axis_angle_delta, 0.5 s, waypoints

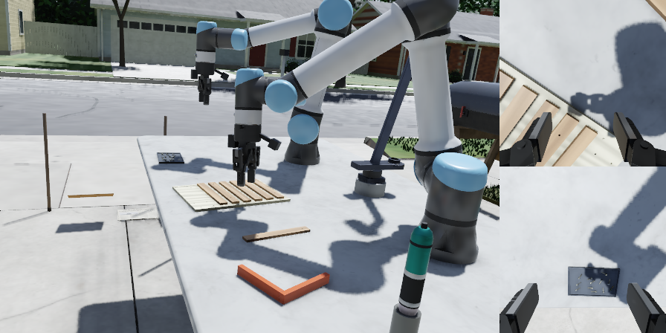R 479 -499 231, -1 0 -100, 0 100 0, 85. L 477 94 95, 0 14 -99, 67 73 10, 62. Camera 846 1185 443, -31 -91 -26, -95 31 7

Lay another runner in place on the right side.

right position: 0.0 0.0 0.0
left position: -3.0 10.3 0.1; rotation: 0.24 -0.15 0.96 38.1
